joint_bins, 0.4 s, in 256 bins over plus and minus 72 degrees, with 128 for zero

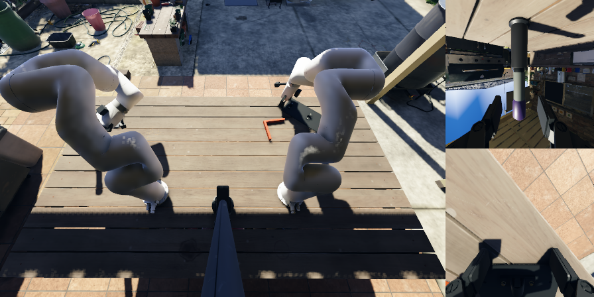R joints -2 40 -7 97 7 43 -60, 649 -406 15, 0 0 -100, 74 -67 0, 89. L joints -22 20 8 126 -60 95 -29, 332 618 158, -65 72 -26, -74 -67 0, 56. Camera -97 0 788, 46 0 -89, 0 -100 0

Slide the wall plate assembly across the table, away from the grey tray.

124 127 126 130 130 128 131 254 128 128 128 128 128 128 128 161
